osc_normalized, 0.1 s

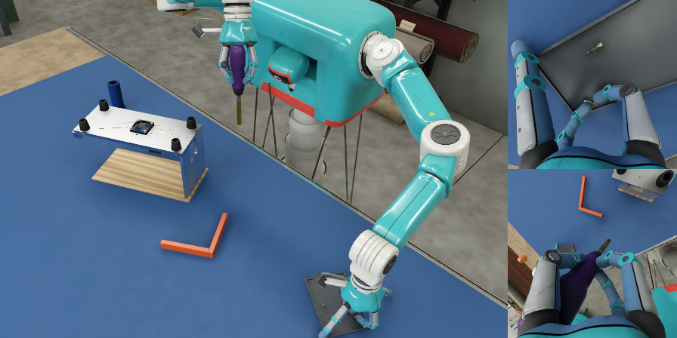R 423 118 357, 27 29 -92, -96 1 -28, 23, tips 0 -23 121, 16 0 118, 0 14 118, -20 0 120. L 509 566 2, 0 0 -100, -20 -98 0, 8, tips 0 11 111, 93 0 111, 0 -10 111, -96 0 109. Base. Camera 1054 800 910, -53 -53 -66, -71 70 1

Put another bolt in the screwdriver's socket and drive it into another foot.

[0.000, 0.000, 0.000, 0.000, 0.000, 0.000, 0.87, 0.000, 0.000, 0.000, 0.000, 0.000, 0.000, 0.000, 0.000, 0.000, 0.000, 0.000, 0.000, 0.000, 0.000, 0.000, 0.000, 0.000, 0.000, 1.00, 0.000, 0.000, 0.000, 0.000, 0.000, 0.000, 0.000, 0.000, 0.000, 0.000, 0.000, 0.000, 0.000, 0.000, 0.000]
